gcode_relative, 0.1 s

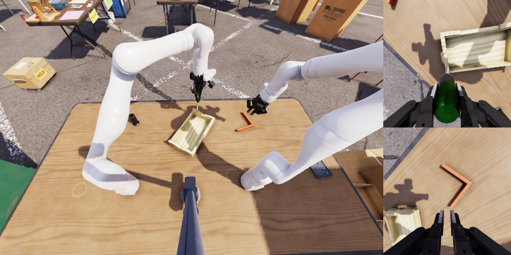R 422 -377 939, 15 13 -98, -59 -78 -20, 12. L 532 -66 996, -1 0 -100, -77 64 0, 33. Camera -90 -2 1573, 54 -2 -84, -3 -100 0

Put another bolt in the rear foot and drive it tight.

T1 G91 G1 X-7.9 Y-19.6 Z-0.5 A0.8 B1.0 C-2.5 S12.3
T2 G91 G1 X-0.3 Y-1.0 Z-1.3 A0.0 B0.0 C0.0 S0.0
